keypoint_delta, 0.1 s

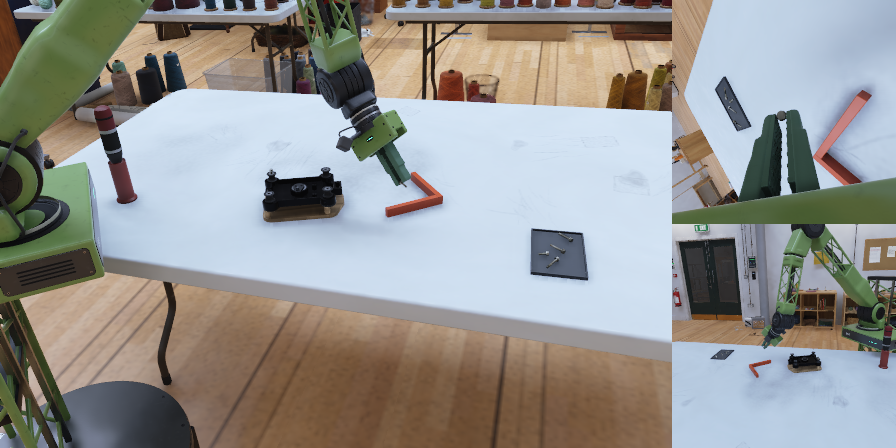R 103 563 1058, 45 75 -48, -64 65 41, 8. Base. Camera 653, -3 52 85, 100 7 0

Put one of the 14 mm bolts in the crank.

R477498508497510510504498499 B500500500
